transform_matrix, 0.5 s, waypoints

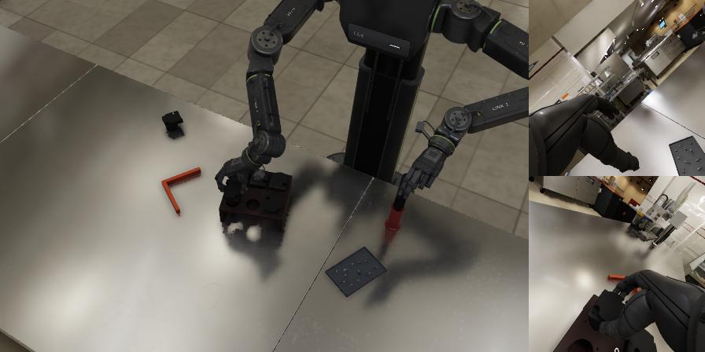R 666 -184 133, 13 3 -99, 31 -95 1, 45, tips 13 12 105, 20 69 105, 5 69 104, -8 36 47, -18 35 43. L 545 273 288, 49 -7 -87, -86 12 -50, 69, tips 13 2 105, 20 -80 105, 6 -80 106, -8 -34 55, -18 -33 50. Base. Camera 1447 382 1326, -56 -33 -76, -50 86 0
right matrix: 0.941 0.311 0.133 0.666 0.309 -0.950 0.034 -0.184 0.137 0.009 -0.991 0.133; gripper: 0.045; thumb: 0.013 0.012 0.105; index: 0.020 0.069 0.105; middle: 0.005 0.069 0.104; ring: -0.008 0.036 0.047; little: -0.018 0.035 0.043
left matrix: -0.140 -0.860 0.491 0.545 -0.990 0.119 -0.073 0.273 0.005 -0.497 -0.868 0.288; gripper: 0.069; thumb: 0.013 0.002 0.105; index: 0.020 -0.080 0.105; middle: 0.006 -0.080 0.106; ring: -0.008 -0.034 0.055; little: -0.018 -0.033 0.050
base: 0.000 0.000 0.000

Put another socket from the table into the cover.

right matrix: 0.918 0.319 0.237 0.664 0.315 -0.948 0.054 -0.186 0.242 0.025 -0.970 0.130; gripper: 0.030; thumb: 0.015 0.027 0.102; index: 0.019 0.061 0.105; middle: 0.006 0.062 0.103
left matrix: -0.140 -0.860 0.491 0.545 -0.990 0.119 -0.073 0.273 0.004 -0.496 -0.868 0.288; thumb: 0.012 0.001 0.105; little: -0.018 -0.033 0.049
